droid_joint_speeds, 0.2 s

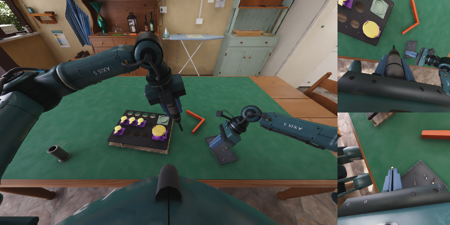R joints 62 64 -82 105 -74 64 -40, 384 -206 62, -15 53 -84, 92 -23 -31, 2. L joints 89 23 -74 108 -89 88 -89, 404 -17 264, 9 -30 -95, 10 -95 31, 35. Torso joints 366. Base. Head 0 44. Camera 112 0 538, 72 0 -70, 0 -100 0

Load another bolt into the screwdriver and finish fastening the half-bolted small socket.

[-0.11, 0.00, 0.06, -0.03, 0.37, -0.11, -1.20, 1.00, -0.09, -0.33, -0.09, 0.25, -0.30, -0.26, 0.44, 0.77, 0.001, 0.000, 0.000, 0.00, 0.00, 0.00]
